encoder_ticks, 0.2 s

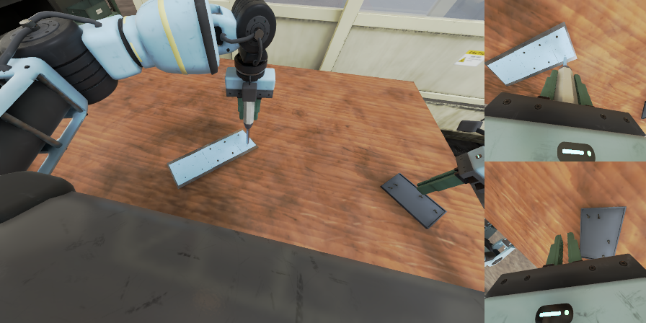R joints 102 74 -72 97 -73 90 -29, 456 -400 864, -14 35 -93, 76 -57 -33, 11. L joints 123 21 -87 85 -88 94 74, 552 78 922, 0 0 -100, 16 -99 0, 30. Torso joints 359. Base. Camera 198 15 1245, 51 12 -85, 22 -97 0
3203,2887,1224,3154,1216,3066,1721,11,3451,2286,1055,3020,1051,3115,2895,30,359,0,0,2048

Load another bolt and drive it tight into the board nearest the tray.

3266,2936,1159,3165,1137,3065,1778,11,3465,2286,1044,3021,1063,3109,2895,14,357,0,0,2048
